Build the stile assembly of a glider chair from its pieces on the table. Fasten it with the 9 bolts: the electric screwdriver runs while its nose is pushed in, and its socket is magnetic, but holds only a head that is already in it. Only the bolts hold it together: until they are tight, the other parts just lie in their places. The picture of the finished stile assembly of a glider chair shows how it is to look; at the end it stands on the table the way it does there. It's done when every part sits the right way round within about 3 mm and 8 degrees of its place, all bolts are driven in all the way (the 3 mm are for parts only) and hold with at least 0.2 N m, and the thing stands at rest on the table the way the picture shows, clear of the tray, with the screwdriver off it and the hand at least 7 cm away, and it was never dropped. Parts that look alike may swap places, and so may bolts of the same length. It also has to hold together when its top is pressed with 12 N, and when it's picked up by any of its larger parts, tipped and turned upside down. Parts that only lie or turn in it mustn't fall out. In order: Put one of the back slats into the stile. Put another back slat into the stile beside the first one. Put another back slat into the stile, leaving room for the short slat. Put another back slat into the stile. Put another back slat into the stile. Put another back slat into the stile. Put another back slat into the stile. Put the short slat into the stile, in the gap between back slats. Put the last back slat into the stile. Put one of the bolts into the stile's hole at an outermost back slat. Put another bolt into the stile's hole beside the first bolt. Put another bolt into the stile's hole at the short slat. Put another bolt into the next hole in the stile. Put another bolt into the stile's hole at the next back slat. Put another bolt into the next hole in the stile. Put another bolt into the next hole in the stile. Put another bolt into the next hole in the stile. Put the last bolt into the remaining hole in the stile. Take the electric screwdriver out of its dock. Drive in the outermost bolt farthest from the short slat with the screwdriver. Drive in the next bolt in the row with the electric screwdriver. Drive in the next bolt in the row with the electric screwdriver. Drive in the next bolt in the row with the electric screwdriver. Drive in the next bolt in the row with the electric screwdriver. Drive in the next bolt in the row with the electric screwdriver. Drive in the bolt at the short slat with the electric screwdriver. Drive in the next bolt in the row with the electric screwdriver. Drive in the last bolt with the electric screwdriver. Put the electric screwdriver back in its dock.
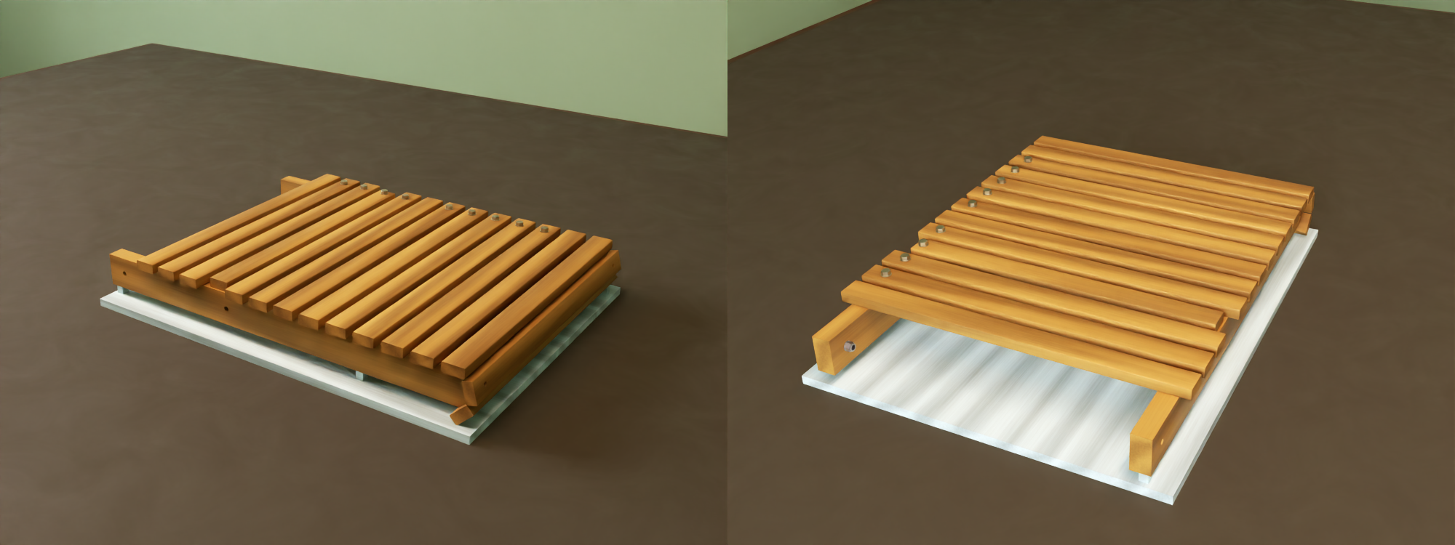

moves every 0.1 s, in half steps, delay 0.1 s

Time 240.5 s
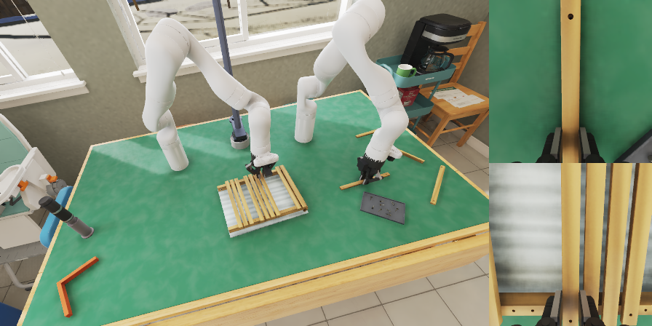C546 R505686404499600504404500471015e452548398 L613697399501600500528500404015e571551408

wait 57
R500502500500500500514
R500502500500500500505
hold
hold
R500498500 L500498500
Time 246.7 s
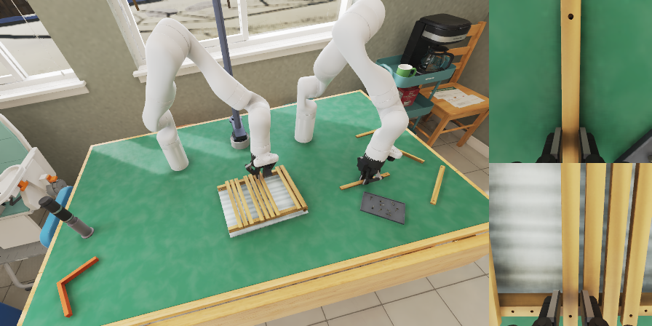C546 R505686404499600503404500471020e452548398 L613697399501600500528500404015e571551408

R500494500 L500492500
R500488500501498498500 L500486500
R499482498501494496500 L496476499
R496478493500490492503 L492466500499502502500
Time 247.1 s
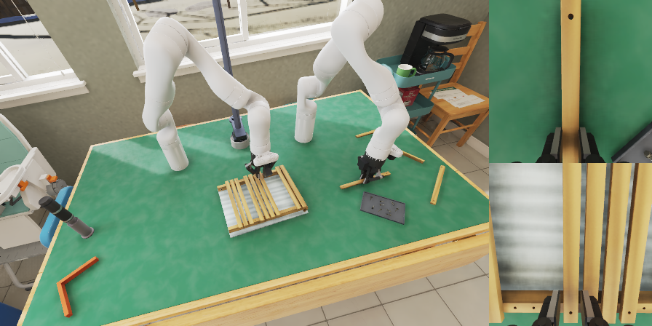C546 R505684404499600504405501470020e451548398 L613695399501600500528500404015e571550409

R496474486498482485500 L481456495500506508500
R495474482496474478505 L469454493500510515500
R491474474494464471500 L451454490500516521500
R488476470491458466500 L439458489499520525500
